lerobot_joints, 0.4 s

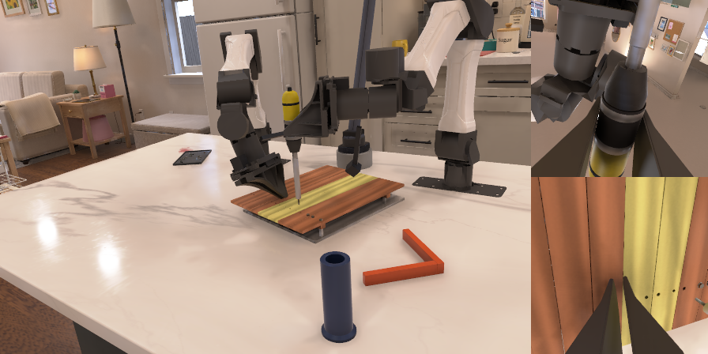R joints 35 36 76 54 71 38, 378 22 55, 0 39 -92, 0 92 39, 8. L joints 11 -6 136 -40 37 0, 422 90 210, 44 -90 0, 90 44 1, 32. Camera 1110 585 411, -73 -60 -32, -61 79 -10
{"right_j1.pos": 35.2, "right_j2.pos": 36.1, "right_j3.pos": 75.7, "right_j4.pos": 54.5, "right_j5.pos": 71.3, "right_j6.pos": 37.7, "right_grip.pos": 11, "left_j1.pos": 11.1, "left_j2.pos": -5.7, "left_j3.pos": 136.1, "left_j4.pos": -40.3, "left_j5.pos": 37.0, "left_j6.pos": -0.4, "left_grip.pos": 42}

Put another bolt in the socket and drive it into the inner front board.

{"right_j1.pos": 35.2, "right_j2.pos": 36.0, "right_j3.pos": 75.9, "right_j4.pos": 54.3, "right_j5.pos": 71.4, "right_j6.pos": 37.8, "right_grip.pos": 11, "left_j1.pos": 10.9, "left_j2.pos": -5.1, "left_j3.pos": 136.5, "left_j4.pos": -41.4, "left_j5.pos": 36.5, "left_j6.pos": -0.3, "left_grip.pos": 35}
